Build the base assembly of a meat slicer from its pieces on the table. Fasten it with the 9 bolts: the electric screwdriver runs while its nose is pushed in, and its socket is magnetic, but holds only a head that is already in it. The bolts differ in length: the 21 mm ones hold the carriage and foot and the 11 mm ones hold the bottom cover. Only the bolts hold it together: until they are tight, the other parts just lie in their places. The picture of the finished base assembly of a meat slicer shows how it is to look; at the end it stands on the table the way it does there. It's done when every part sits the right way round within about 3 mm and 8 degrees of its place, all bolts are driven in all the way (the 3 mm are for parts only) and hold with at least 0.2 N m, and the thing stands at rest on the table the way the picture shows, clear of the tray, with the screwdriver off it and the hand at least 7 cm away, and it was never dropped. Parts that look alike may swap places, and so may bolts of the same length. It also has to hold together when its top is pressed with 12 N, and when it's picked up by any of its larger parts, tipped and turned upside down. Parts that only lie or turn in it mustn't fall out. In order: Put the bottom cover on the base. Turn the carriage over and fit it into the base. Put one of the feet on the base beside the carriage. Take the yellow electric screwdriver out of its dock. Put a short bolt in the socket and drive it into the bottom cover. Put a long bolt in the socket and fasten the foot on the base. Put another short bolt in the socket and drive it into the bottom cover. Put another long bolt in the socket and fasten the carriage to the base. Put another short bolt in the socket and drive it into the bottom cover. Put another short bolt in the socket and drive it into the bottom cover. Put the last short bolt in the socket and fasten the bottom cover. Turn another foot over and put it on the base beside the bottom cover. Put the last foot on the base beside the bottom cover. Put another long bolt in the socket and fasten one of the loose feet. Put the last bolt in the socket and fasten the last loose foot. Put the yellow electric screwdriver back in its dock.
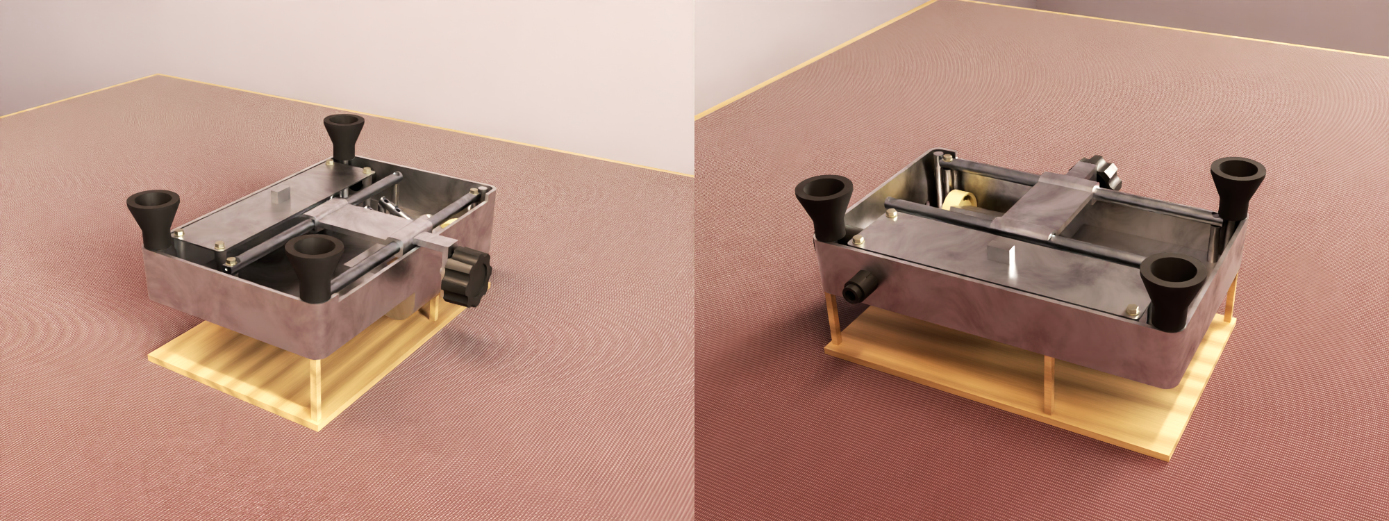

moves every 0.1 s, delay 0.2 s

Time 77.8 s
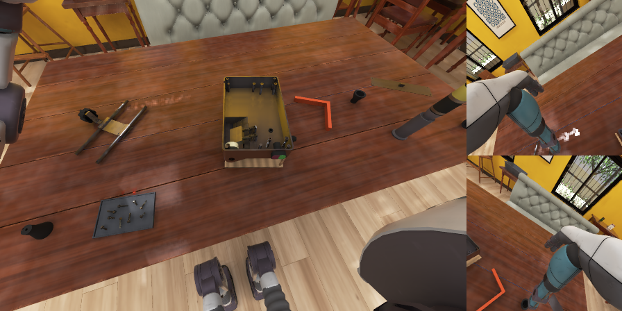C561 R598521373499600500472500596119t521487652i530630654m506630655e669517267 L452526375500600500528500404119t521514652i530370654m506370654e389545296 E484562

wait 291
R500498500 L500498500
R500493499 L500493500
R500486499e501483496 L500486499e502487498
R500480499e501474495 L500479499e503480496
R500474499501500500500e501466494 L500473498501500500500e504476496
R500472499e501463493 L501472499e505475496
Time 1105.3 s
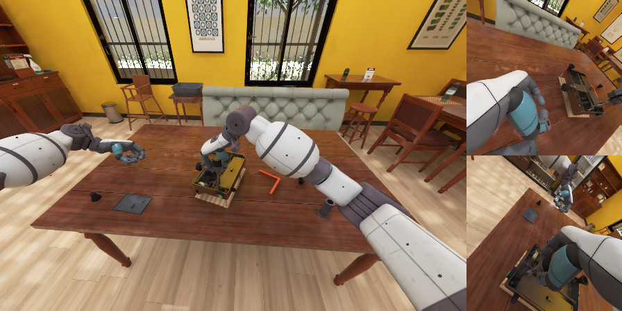C538 R482610369509599508403506525022t521531652i534574653m508573654e594594308 L390617386572557460472470409001t525458633i527426635m509446593e348565272 E500538

hold
hold
hold
R501504500
hold
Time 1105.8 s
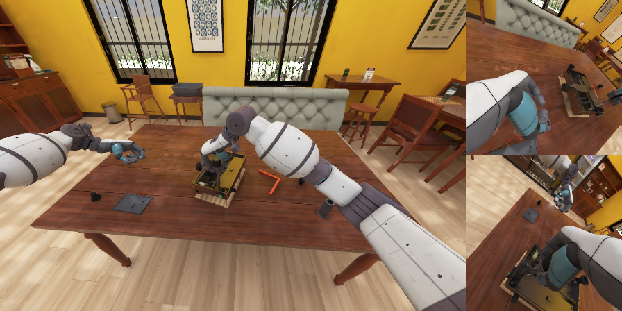C538 R482611369509599508403507525022t521531652i534574653m508573654e594594308 L390617386572557460472470409001t525458633i527426635m509446593e348565272 E500538

hold
hold
R500504500
hold
hold
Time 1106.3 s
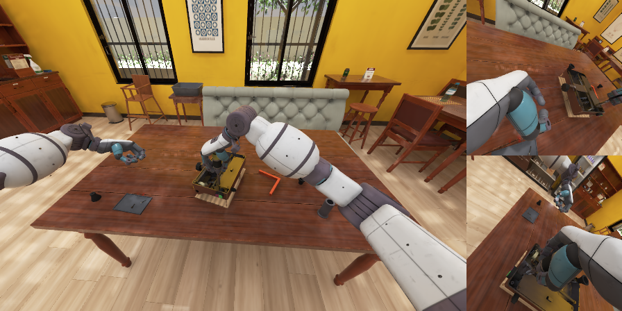C538 R483611369509599508403506525022t521531652i534574653m508573654e594595308 L390617386572557460472470409001t525458633i527426635m509446593e348565272 E500538

hold
R500504500
hold
hold
hold
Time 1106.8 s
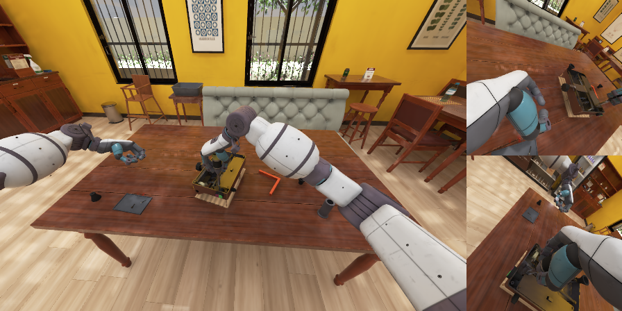C538 R482611369509599508403506525022t521531652i534574653m508573654e594595308 L390617386572557460472470409001t525458633i527426635m509446593e348565272 E500538

hold
R500504500t504521495
hold
hold
hold
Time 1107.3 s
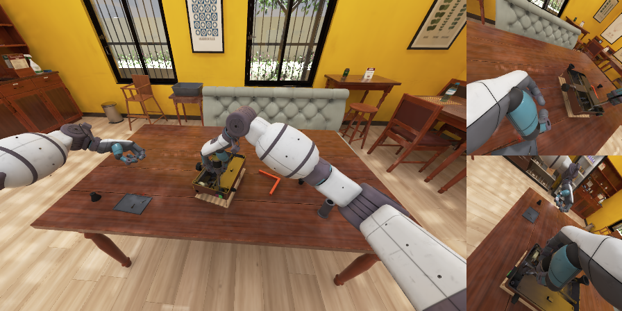C538 R482612369509599508403506525022t521531652i534574653m508573654e594595308 L390617386572557460472470409001t525458633i527426635m509446593e348565272 E500538

hold
hold
hold
R501503501t508521494m500494497
hold
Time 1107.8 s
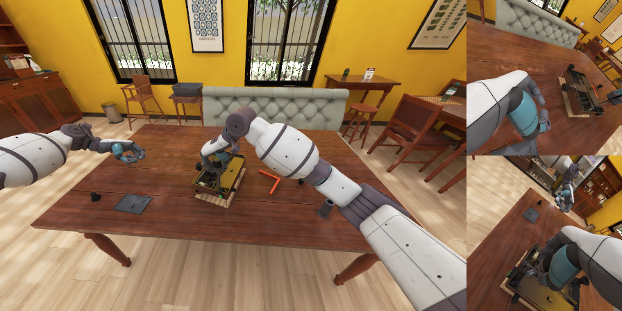C538 R482612369509599508403507524022t519531652i534573653m508574654e594595308 L390617386572557460472470409001t525458633i527426635m509446593e348565272 E500538

hold
hold
Rt505521495
hold
hold
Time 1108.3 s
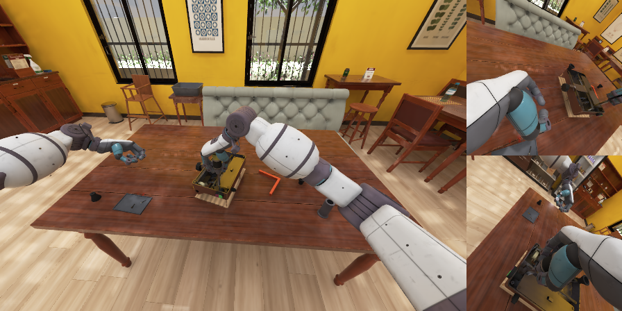C538 R483612369509599508403506525022t521531652i534574653m509573653e594595308 L390617386572557460472470409001t525458633i527426635m509446593e348565272 E500538

hold
hold
hold
hold
hold
Rt506521495
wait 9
Rt506521494
hold
hold
hold
hold
hold
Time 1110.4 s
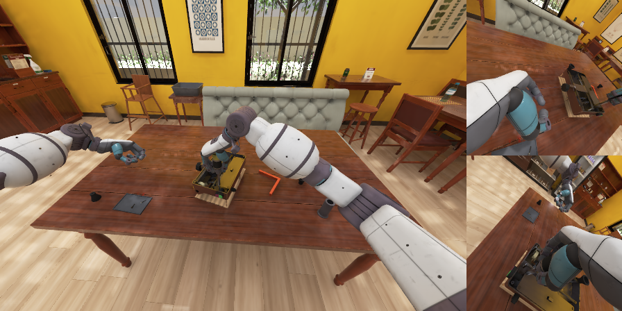C538 R483612369509599508403506525022t522531652i534574653m509573653e594595308 L390617386572557460472470409001t525458633i527426635m509446593e348565272 E500538

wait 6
R500502500
R500500500
R500497500
R500493500
R500488500
R500481499
R500478499
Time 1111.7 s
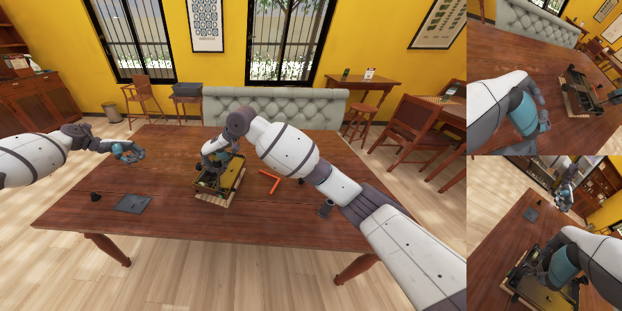C538 R483611369509599508403507525022t522531652i534574653m509573654e594594308 L390617386572556460472470409001t525458633i527426635m509446593e348565272 E500538

R500480499
R500482500e500488506
R500486500
R500490501
R500494500
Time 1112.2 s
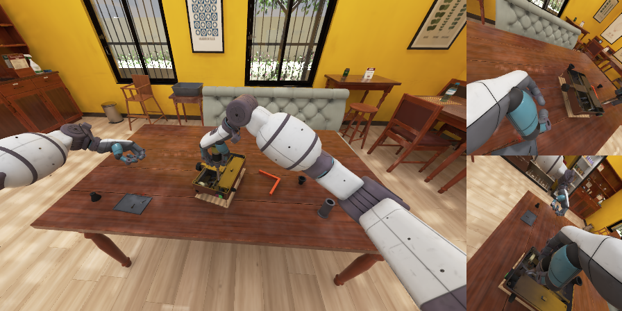C538 R483602369509599508403506525022t522531652i534574653m509573654e594590311 L390617386572557460472470409001t525458633i527426635m509446593e348565272 E500538

hold
hold
Rt504521494
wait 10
Rm500495498
Rt503521494
hold
Lt500502502i499497503
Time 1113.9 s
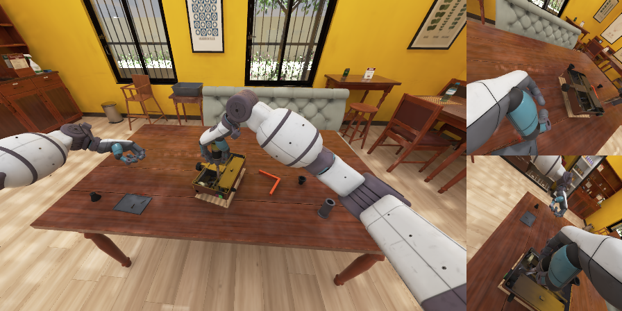C538 R483599369509599508403507525022t522531652i534574653m509573654e594588311 L390617386572557460472470409001t525458633i527426635m509446593e348565272 E500538

Lt500511511i497485514
Lt499531520i495464520
Lt497547517i496453513
Lt498540508i498466504
Lt498526499
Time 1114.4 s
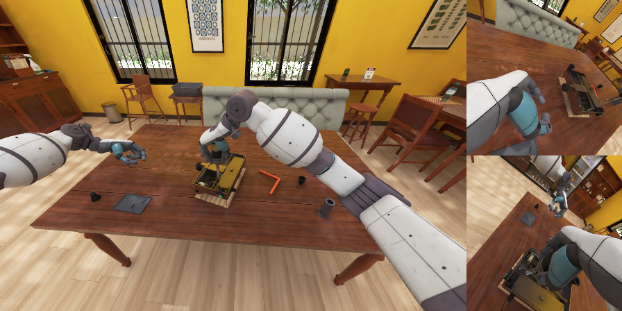C538 R483599369509599508403507525022t522531652i534574653m509573654e594588311 L390617386572557460472470409022t524470645i524409650m509446593e348565272 E500538

Li500493498
Lt499505499
Lt500502499
hold
hold
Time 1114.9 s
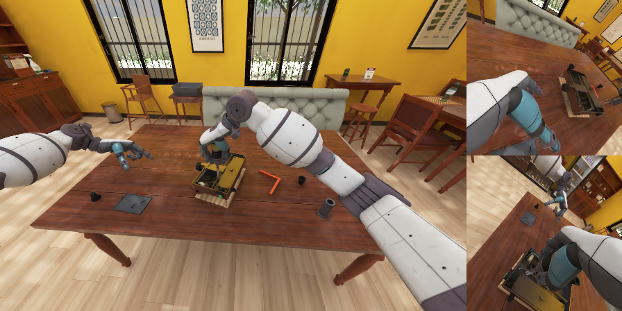C538 R483599369509599508403507525022t522531652i534574653m509573654e594588311 L390617386572557460472470409083t521513652i522375654m509446593e348565272 E500538

hold
R502498500 L499500500t500494502i500503501
R505496501500502500500 L498501499501499502500t500490502i500507501
R511494504500504500500 L496501499501498504500t500488501i500510500
R519492507500505500500 L494501499502497507500t500489500i500510499
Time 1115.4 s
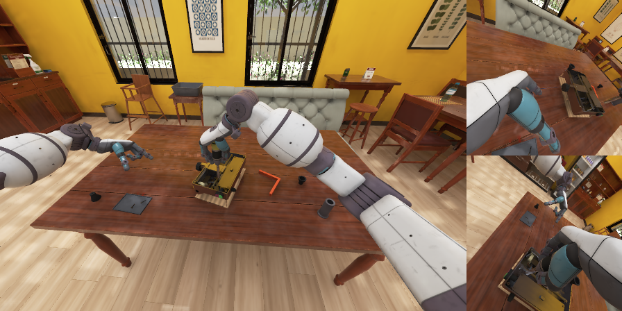C538 R484599369509599508404507526022t522531652i534574653m509573654e595588311 L389617386572557460473470408076t522509653i522379655m509446593e348564271 E500538

R528489509500507500500 L491501498503495509500i500508499
R538488512500510500500 L488502498504494512500i500508500
R544487513500512499500 L486502498504493514500t500513498i500509500e487483482
R548489513500513499500 L486503498504492516500i500511500
R549491512500513500500 L485504497503492517500i500511500
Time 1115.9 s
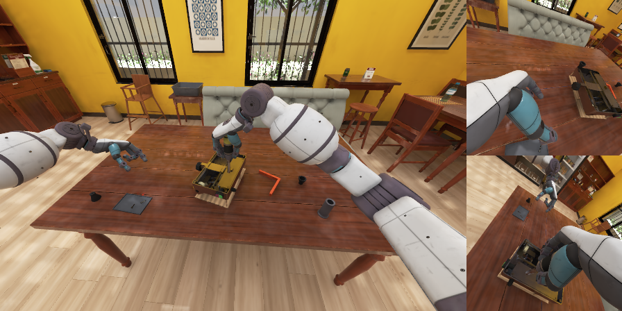C538 R499594374510599506409507540022t522531652i534574653m509573654e604586308 L384619385563571469486471405060t522500654i522394655m509446593e343559265 E500538

R549492511500513500500 L485505497502492517500t500491500i500499500m500500499
R549491510500513500500 L485503498502492517500t500485501i500499500m500500496
R549492509500513499500 L485504498502493517500t500484501i500501500
R549493507500513499500e529491482 L486504499501493517500t500491500i500505500m500500496
R550492505500513499500 L486505498500492517500t500493500i501506500m500500496
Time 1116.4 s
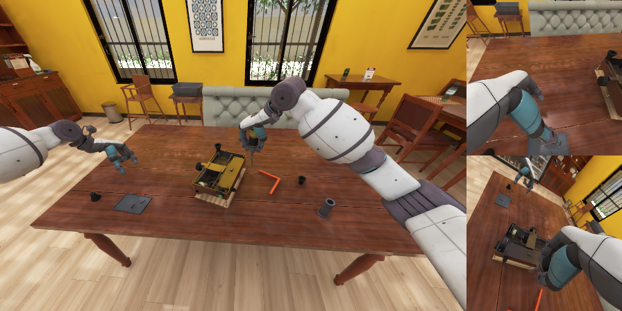C538 R522590379511599504419506558022t522531652i534574653m509573654e616584302 L376621385545587479507474404055t522498654i522399655m509446590e339554258 E500538

R551492504501513499500 L486504498500492517500t500494499i501506499m500500496
R551493502500513500500 L486506498499493517500t500494499i500506499m500500496
R551493501500513500500 L486505499498493517500t500493499i500507499m500500496
R551492500500512499500 L486506498497493517500t500493500m500500496
R551492499500512499500 L486506498497492517500t500493500m500500496
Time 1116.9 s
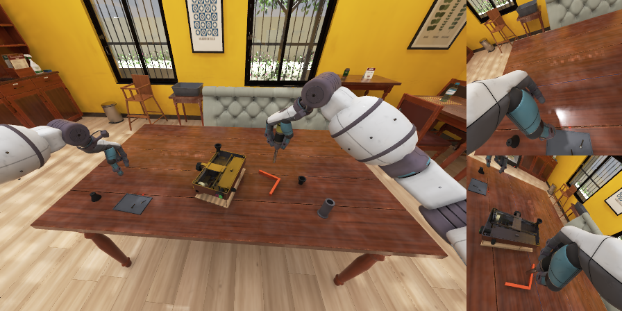C538 R549587382511599501435506576022t522531652i534574653m509573654e631580292 L367625384521596484526478406039t522486653i522409654m509446584e338551257 E500538

R552492497500513500500 L485506498497492517500t499496500i499493501m500500504
R552492496500513500500e526488474 L485506498496493516500m500500512e506497514
R552493494500512499500 L485506498495493516500
R551492493500512499500 L486506499494492517500
R550493492500512499500 L485508499494492517500
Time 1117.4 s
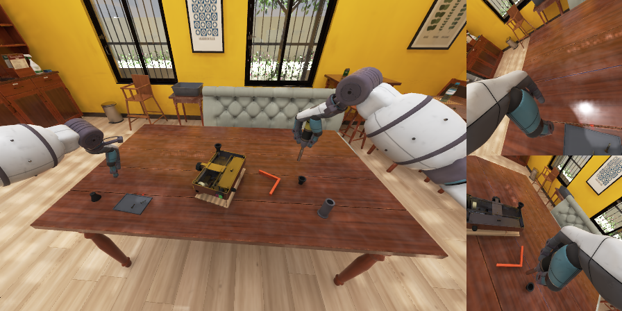C538 R576584381512599499454507588022t522531652i534574653m509573654e644576279 L358628383496598479544483412033t521479653i522406655m509446589e339550261 E500538

R550493491500512500500 L485509499493492516500
R550493488500512500500 L484508497492492516500
R549492486500512500500 L485507497492493516500
R548493486500511499500 L485508497491493515500
R545493487500511499500e517484471 L485509498491492515500e518503527
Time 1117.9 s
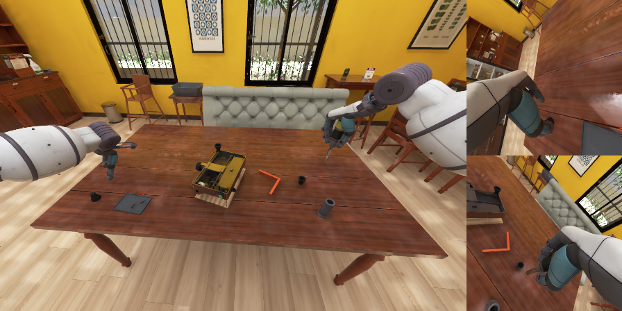C538 R602581376511599496474507596022t522531652i534574653m509573654e655570264 L349631382473590467560489421033t521479653i521405655m509446593e345551270 E500538

R538494488500509499500 L484509498490492515500
R529495491500507500500 L484509498490492515500
R519496494500505500500 L484509498489492514500
R511497496 L484510498489493513500
L484510498489493513500
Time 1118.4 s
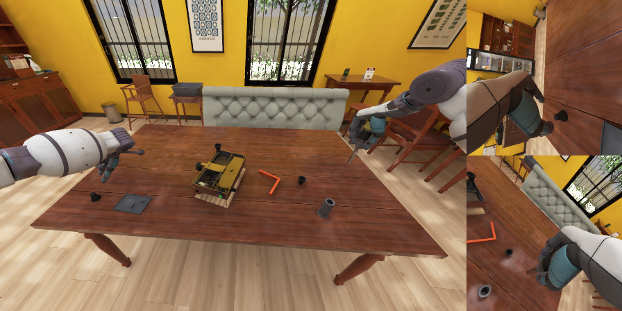C538 R622579370511599495490506599022t522531652i534574653m509573654e663563251 L340635380458575449573495432033t521479653i521405655m509446593e353553283 E500538

L485511497489493512500
L487513497490494510500
L489514498492495508500
L493515498494497506500
L496514498497498503500
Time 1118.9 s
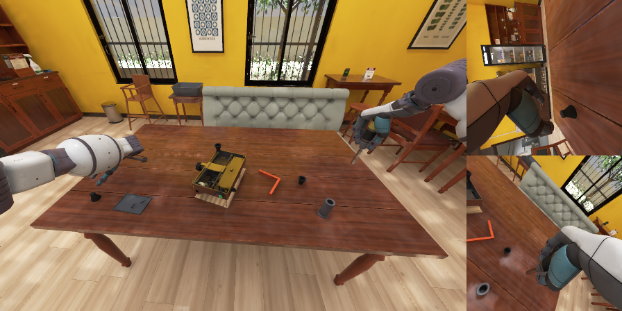C538 R624578369511599494491507599022t522531652i534574653m509573654e664562249 L332639378452555432581499442033t521479653i521405655m509446593e366559295 E500538

L499511499
L500507499
L500503500
hold
hold
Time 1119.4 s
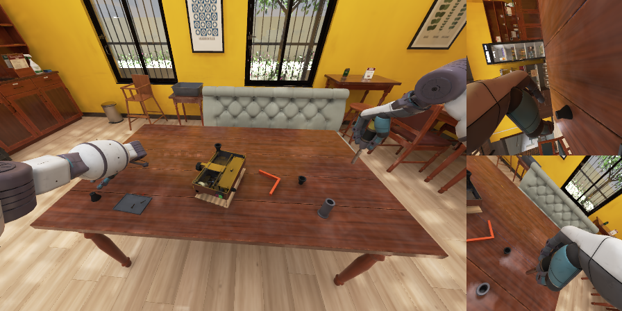C538 R624578369511599494491507599022t522531652i534574653m509573654e664562249 L331644378452551428583500444033t521479653i521405655m509446593e372565299 E500538

hold
hold
hold
hold
hold
Rt503520495
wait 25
Ri498488496
hold
hold
Rt502520494
hold
hold
hold
hold
hold
L500502499500500501500
L500505498e502500502
L499511496
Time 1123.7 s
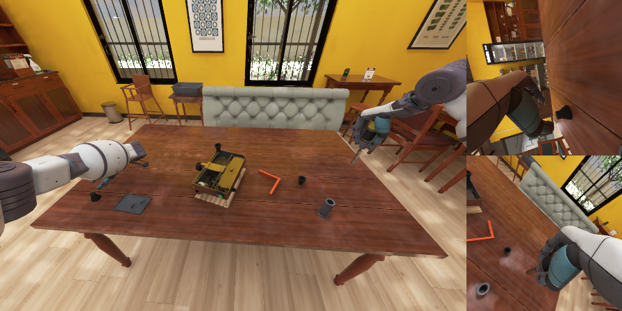C538 R624578369511599494491507599022t522531652i534574653m509573654e664562249 L331645378452551429583500444033t521479653i521405655m509446593e372565299 E500538

L498515495
L498518493499500500500
L497517492
L495514491
L493511490
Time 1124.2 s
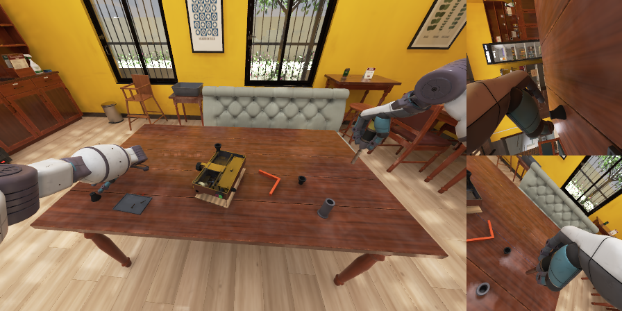C538 R624578369511599494491507599022t522531652i534574653m509573654e664562249 L330651375451549428583500444033t521479653i521405655m509446593e373569299 E500538

R500498499500501500500 L493508489
L494507489
R500499500 L495505492
L495504495
Rt503520495
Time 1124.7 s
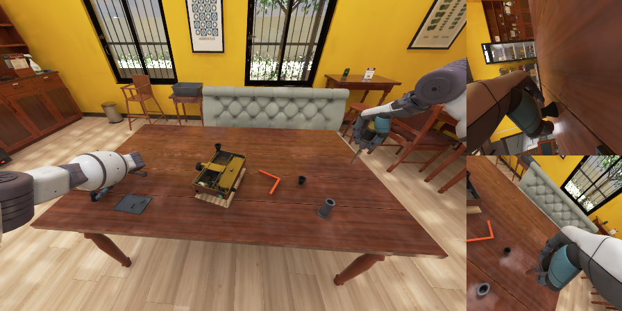C538 R624578369511599494492507599022t522531652i534574653m509573654e664562249 L327656371451549428583500444033t521479653i521405655m509446593e370570296 E500538

L499500499
hold
hold
hold
Lt500498500i500501500
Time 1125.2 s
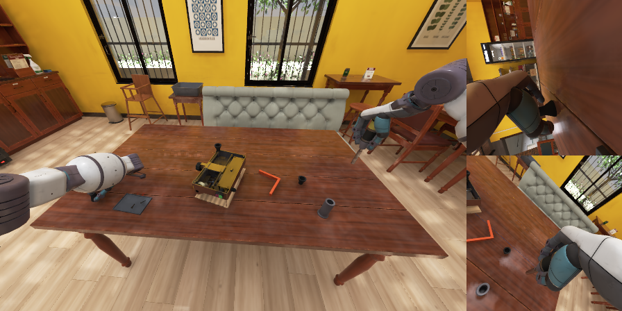C538 R624578369511599494492507599022t522531652i534574653m509573654e664562249 L326657369451549428583500444033t521479653i521405655m509446593e369570295 E500538

Lt500495500i500504500
Lt500494500i500505500
Lt500495500i500505500
Lt500496500i500505500
Lt500496500i500505500
Lt500496500i501505500
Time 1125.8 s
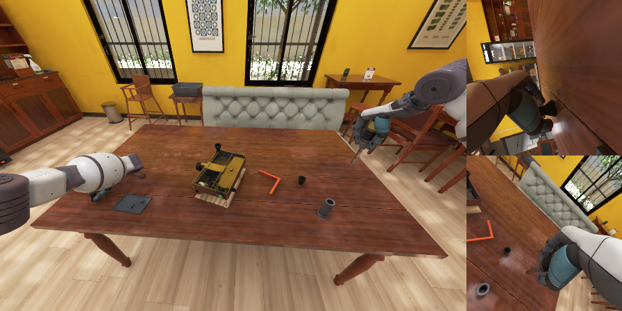C538 R624578369511599494492507599022t522531652i534574653m509573654e664562249 L326657369451549428583500444025t521473653i522410655m509446593e369570295 E500538

Lt500496500i501505500
Ri497487495 Lt500496500i501505500
Lt500496500i500504500
Lt500495500i500504500
Lt500495500i500505500
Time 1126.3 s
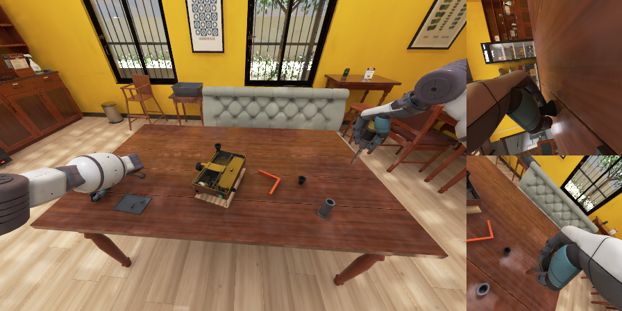C538 R624578369511599494492507599022t522531652i534574653m509573654e664562249 L326657369451549428583500444016t521468653i523418655m509446593e369570295 E500538

Lt500495500
Lt500497499i500503499m500500499
Lt500493498i501507498m500500496
Lt501489496i502511496
Lt501489497i502511497m500500496
Lt501488497i502512497m500500496
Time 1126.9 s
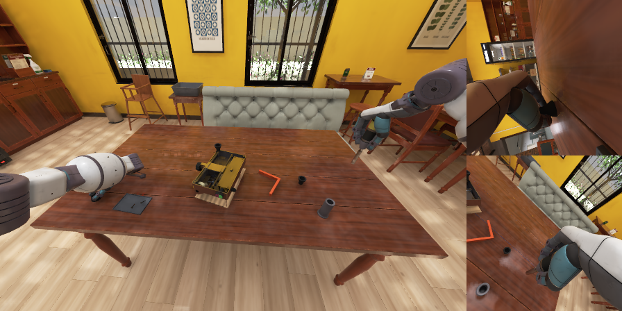C538 R624578369511599494492507599022t522531652i534575653m509573654e664562249 L326657369451549428583500444011t521464653i523421655m509445590e369570295 E500538

Lm500500496
Lm500500496
Lm500500496
Lm500500496
Lm500500496
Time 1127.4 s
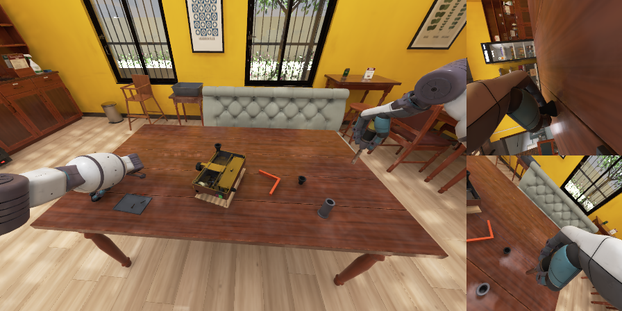C538 R624578369511599494492507599022t522531652i534575653m509573654e664562249 L326657369451549428583500444010t521463653i523421655m509445584e369570295 E500538

Lm500500497
Lm500499497
hold
hold
hold
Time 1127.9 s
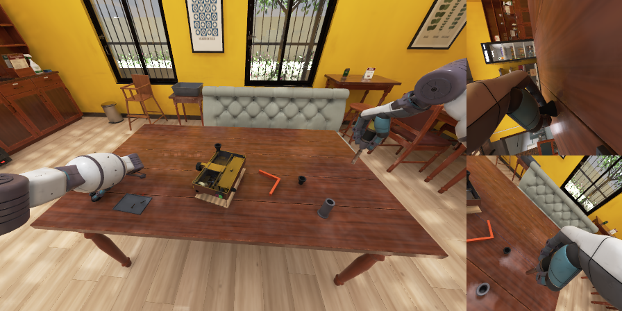C538 R624578369511599494492507599022t522531652i534575653m509573654e664562249 L326657369451549428583500444010t521463653i523421655m509444579e369570295 E500538

hold
L501499500501500499500
L504495501503500498500t502488497
L507490503506500496500
L510482506510500493500e482481489
L513478507514499491500
L515477507515499489500
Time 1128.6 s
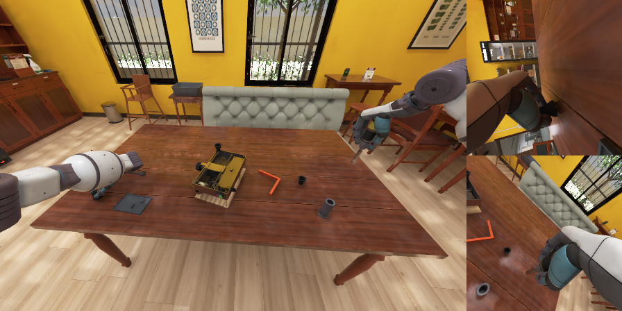C538 R624578369511599494492507599022t522531652i534575653m509573654e664562249 L329653371454558433583500444010t522463653i524421655m509444578e364566292 E500538

L515479507515500489500
L515483507516500489500
L516487507516499489500
L516489507515499489500
L516491507515500489500
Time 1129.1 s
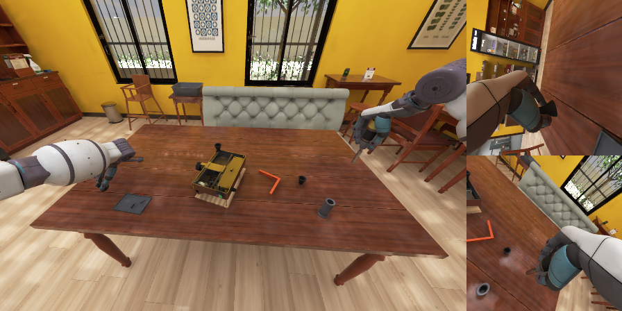C538 R624578369511599494492507599022t522531652i534575653m509573654e664562249 L337645375465580450583501444010t522463653i524421655m509444578e355559283 E500538

L515493507516500489500e486493480
L515495507516500489500
L515496507516500489500
L516500505515500489500
L516499507515499489500
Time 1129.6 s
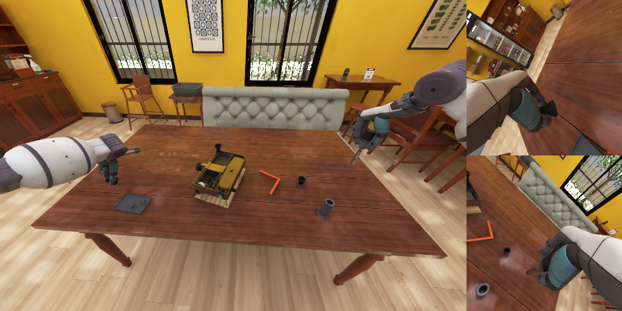C538 R624579369511599494492507599022t522531652i534575653m509573654e664563249 L346642381482595475583501444010t522463653i524421655m509444578e347557274 E500538

L515501507516499488500
L515502507516500488500
L515504506516500489500
L516506507516500489500
L515508507516500489500
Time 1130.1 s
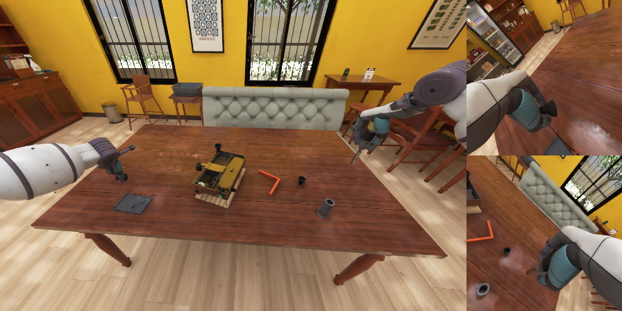C538 R624579369511599494492507599022t522531652i534575653m509573654e664563249 L355642386501600501583500444010t522463653i524421655m509444578e342558264 E500538

L515509507516500489500e493503486
L515511507516500490500
L516513507516500490500
L515512507515500490500
L512513505512500491500
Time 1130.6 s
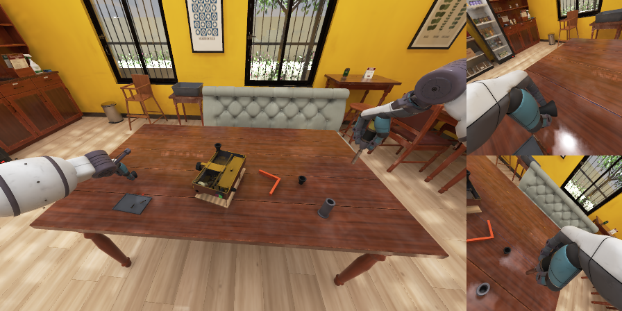C538 R624578369511599494492506599022t522531652i534575653m509573654e664562249 L366646391521593531583500444010t522463653i524421655m509444578e338560256 E500538

L510512504510500493500
L507512503508500495500
L506511503507500496500
L505510503506500496500
L505510503506500496500
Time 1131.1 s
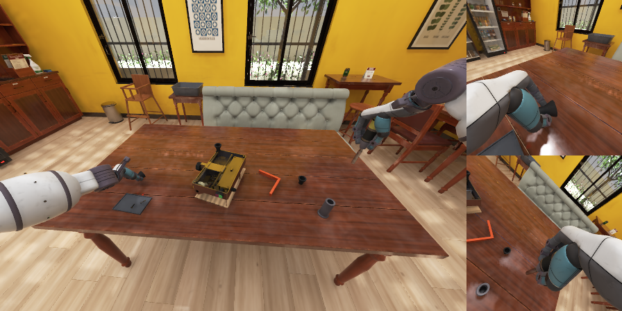C538 R624578369511599494492507599022t522531652i534575653m509573654e664562249 L371651394530584545583500444010t522463653i524422655m509444578e339564254 E500538

L505510503506500496500
L506510502506500496500
L506509503506500496500
L505509502505500497500
L505509502505500497500
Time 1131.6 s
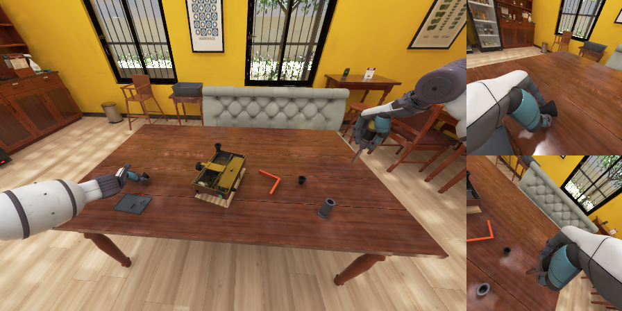C538 R624578369511599494492507599022t522531652i534575653m509573654e664562249 L374656396536577553583500444010t522463653i524422655m509444578e340569253 E500538

L503506502504500497500t501493498i501507498e502505501
L502505501t500499500i500501500
L501501501501500499500t500501500i500499500
L501501500501500500500
L501500500t500501500i500499500
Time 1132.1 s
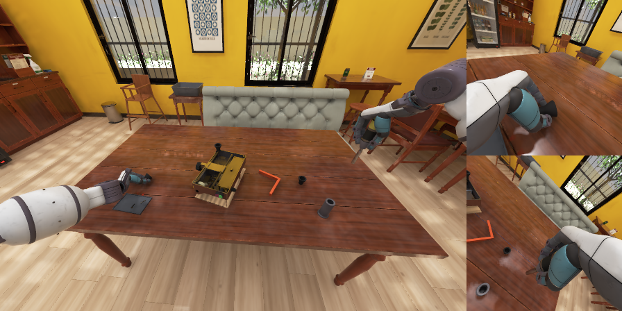C538 R624578369511599494492507599022t522531652i534575653m509573654e664562249 L376659397540572558583499444012t522464653i523420655m509444578e341573254 E500538

L501500500499500501500t500501500
L501500501497500502500t500504500i500496500
L501499502493500505500t500509500i499491499m500501506
Rt502520495 L501498502489500507500t499514500i498489500m500502509
L502497502486500509500t499517500i498489500m500501510
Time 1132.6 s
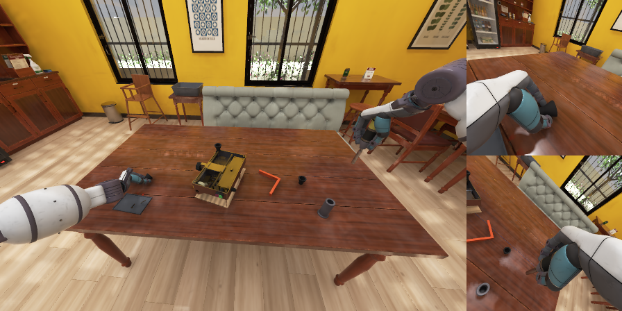C538 R624578369511599494492507599022t522531652i534575653m509573654e664562249 L376659397537575555583500444017t522468653i523416655m509445579e341572255 E500538

L502497503485500510500m500500508
L503497504484500511500t500506500m499500505
L503497505484500511500t500498500m499500503e512490527
L503497505484500511500t500496500m500500502
L503497505484500511500t500496500
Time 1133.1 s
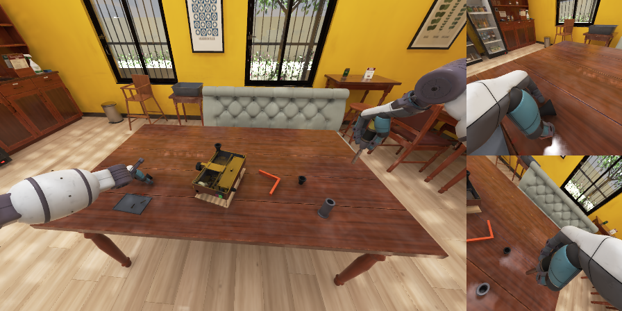C538 R624578369511599494492507599022t522531653i534574653m509573654e664562249 L377659398523592533583500444038t521483653i521405655m508446592e345567266 E500538

L503498504483500511500
L502497504484500511500
L503499504484500511500
L503500504484500511500
L503500504484500511500
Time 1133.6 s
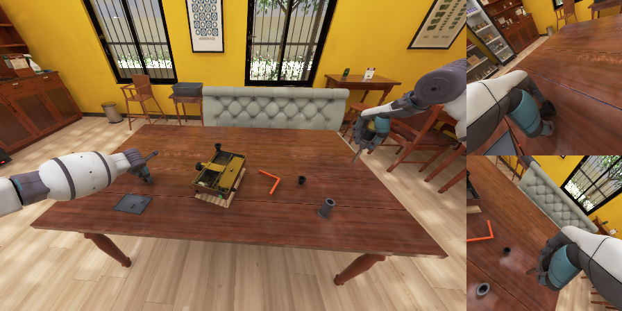C538 R624578369511599494492507599022t522531653i534574653m509573654e664562249 L377658399507599509583500444034t521480653i521405655m509446593e352566277 E500538

L502499504484500511500e527496531
L502500504484500511500
L502499504485500511500
L502502503485500512500
L502501504485500512500
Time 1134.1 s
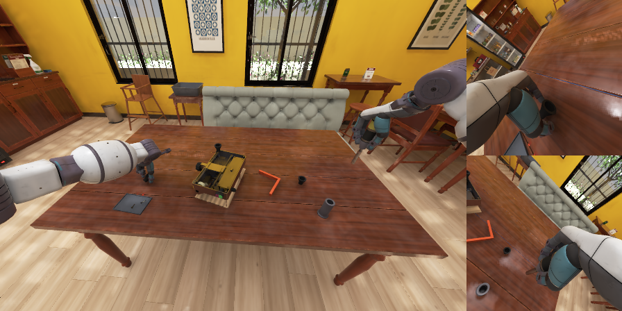C538 R624579369511599494492507599022t522531653i534574653m509573654e664562249 L378659400486597478583499444034t521479653i521405655m509446593e367565295 E500538

L503501504485500511500
L502501503487500509500
L501501502490500507500
L500501501494500505500
hold
